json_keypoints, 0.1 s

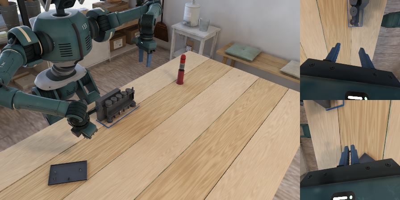R 456 -220 109, -28 27 -92, 95 19 -24, 6. L 376 225 257, 1 -7 -100, -98 21 -2, 56. Base. Camera 1121 -616 850, -51 62 -60, 75 66 4
{"right": {"points": [489.1, -252.5, 219.7, 443.1, -222.0, 112.4, 468.0, -217.1, 106.2]}, "left": {"points": [375.4, 233.3, 376.9, 339.3, 232.7, 256.4, 413.1, 216.5, 258.1]}, "base": [0.0, 0.0, 0.000]}

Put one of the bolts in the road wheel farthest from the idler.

{"right": {"points": [493.9, -213.0, 223.3, 439.1, -170.1, 125.0, 457.3, -163.8, 119.7]}, "left": {"points": [380.2, 289.1, 384.1, 343.5, 296.2, 263.2, 418.6, 268.4, 265.3]}, "base": [-0.1, 0.2, 0.000]}
